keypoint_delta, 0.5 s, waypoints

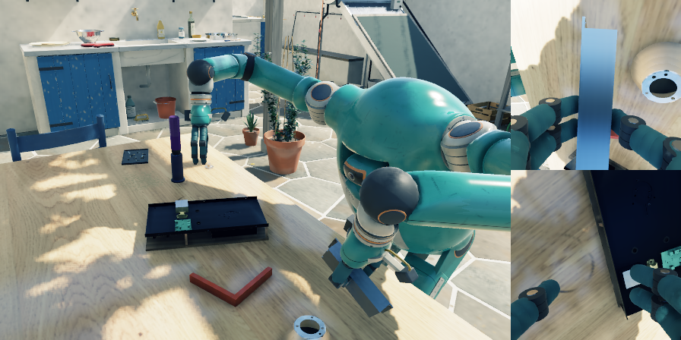R -147 427 1089, 1 98 -22, -3 -22 -98, 62, tips 0 -41 146, 12 38 147, -12 38 147. L 174 438 574, 1 88 47, -79 29 -53, 19, tips 0 17 145, 12 -19 147, -12 -19 146. Base. Camera 590, 1 39 92, 100 -1 0

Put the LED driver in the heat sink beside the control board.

R528489464456496455544487492t500502500i500499500m500499500 L468497533505482531491501496t500475488i500522490m500522491
